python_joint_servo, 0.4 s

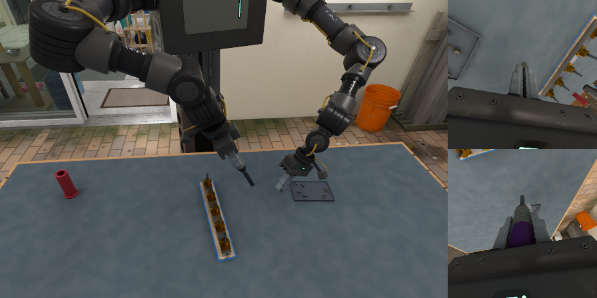R joints 90 27 -113 107 -42 -1 84, 481 -77 265, 0 44 -90, -99 12 6, 31. L joints 62 28 -108 82 -31 0 -37, 477 105 70, 0 -51 -86, 9 -86 51, 3. Torso joints 900. Camera 1005 -327 777, -71 29 -64, 37 93 1
right.servo_j([1.573, 0.477, -1.976, 1.872, -0.737, -0.017, 1.474])
right.gripper.move(0.031)
left.servo_j([1.076, 0.486, -1.887, 1.429, -0.542, 0.002, -0.651])
left.gripper.move(0.003)
torso.move(0.900)

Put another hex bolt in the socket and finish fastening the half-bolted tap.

right.servo_j([1.574, 0.478, -1.975, 1.874, -0.737, -0.018, 1.474])
right.gripper.move(0.000)
left.servo_j([1.099, 0.457, -1.982, 1.415, -0.363, 0.097, -1.179])
left.gripper.move(0.000)
